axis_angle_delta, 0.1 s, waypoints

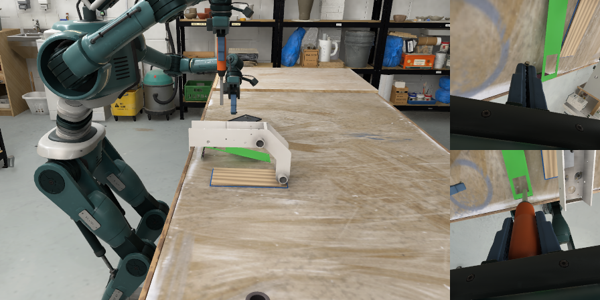R 432 14 363, 0 0 -100, 0 -100 0, 29. L 469 210 122, 1 -64 -77, -3 -77 64, 2. Base. Camera 487 -1218 560, -3 92 -39, 100 4 0

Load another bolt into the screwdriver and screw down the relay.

right position: 0.0 0.0 0.1; rotation: 0.97 -0.24 -0.11 0.1; gripper: 0.0
left position: -0.5 -4.6 1.6; rotation: -0.38 -0.65 -0.66 25.0; gripper: 0.0
base: 0.0 0.0 0.0
